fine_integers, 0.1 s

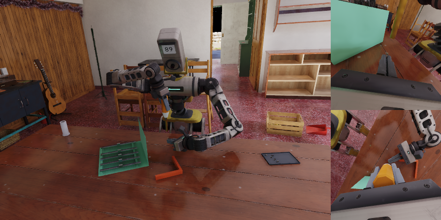R 375 15 1030, -20 20 -96, 71 70 0, 33. L 385 28 837, -47 -84 -26, -87 49 0, 2. Base. Camera 1347 304 1417, -89 -27 -37, -26 96 -6
37459,1516,103009,-11096,-26536,-1602,3252,38531,2761,83725,9659,-16387,7337,172,0,0,0

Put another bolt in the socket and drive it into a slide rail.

37417,1624,101015,-10896,-26808,-1603,2256,38523,2118,83796,9230,-16297,7185,0,0,4,1
